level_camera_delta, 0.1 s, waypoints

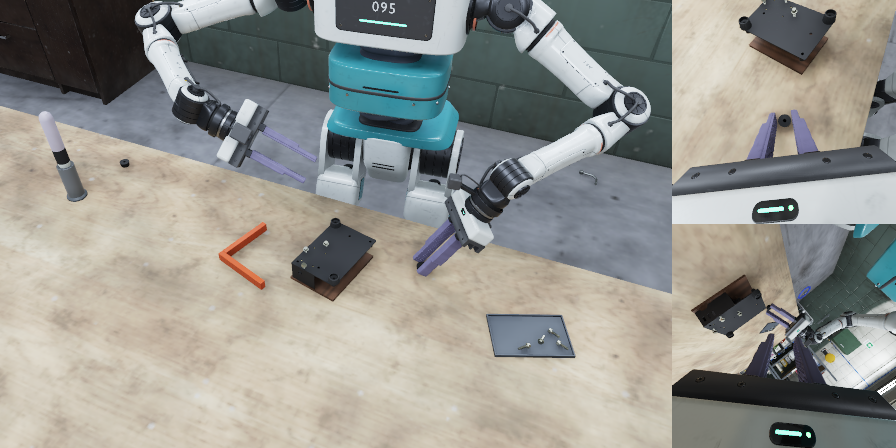R -66 720 932, 87 41 -27, 48 -71 52, 36. L 177 898 834, -57 82 -7, -12 0 99, 28. Base. Camera 918, 0 68 73, 100 1 0

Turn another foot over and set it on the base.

R500500499499499501501 L500499500501499501472 B500500500
